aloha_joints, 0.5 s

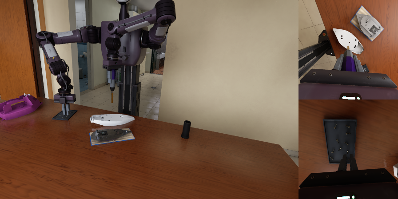R joints 75 51 -110 105 -61 -17 120, 392 -224 34, 0 0 -100, -36 93 0, 9. L joints 117 24 -106 131 -70 15 88, 313 50 262, 0 -1 -100, 95 -33 0, 29. Torso joints 771. Base. Camera 1191 495 493, -92 -22 -32, -26 96 8
[2.035, 0.410, -1.855, 2.288, -1.218, 0.254, 1.533, 0.26, 1.307, 0.893, -1.917, 1.838, -1.065, -0.301, 2.098, 0.08, 0.771, 0.000, 0.000, 0.000]

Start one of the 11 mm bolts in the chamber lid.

[2.037, 0.411, -1.853, 2.289, -1.219, 0.256, 1.534, 0.00, 1.261, 0.880, -1.916, 1.790, -1.024, -0.314, 2.133, 0.09, 0.771, 0.000, 0.000, 0.000]
